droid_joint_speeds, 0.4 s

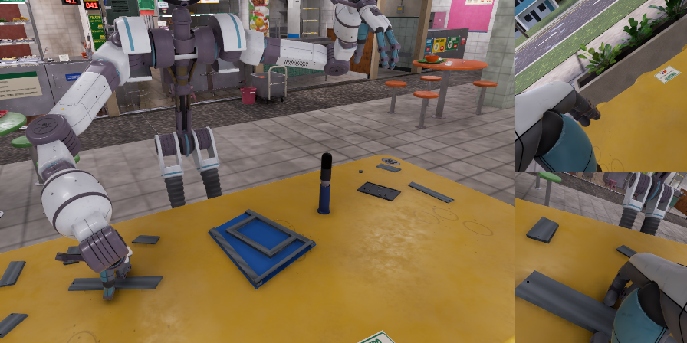R joints 74 40 -74 56 91 -105 -137, 646 -412 759, -8 -14 -99, -90 43 2, 26, tips 24 26 133, 25 90 135, 9 54 93. L joints 65 71 -13 113 72 -96 26, 610 477 1299, 0 0 -100, -100 0 0, 119, tips 21 14 152, 30 -130 154, 6 -130 154. Torso joints 521. Base. Camera 1529 -368 1458, -83 38 -42, 43 90 -3

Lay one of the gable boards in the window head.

[0.00, 0.00, 0.00, 0.01, 0.00, 0.00, 0.00, 0.83, 0.001, 0.008, -0.003, 0.000, -0.007, -0.002, 0.000, 0.000, -0.013, 0.00, 0.00, 0.00, 0.00, 0.00, 0.00, 0.00, 0.00, 0.000, 0.000, 0.000, 0.000, 0.000, 0.000, 0.000, 0.000, 0.000, 0.000, 0.000, 0.000, 0.000]
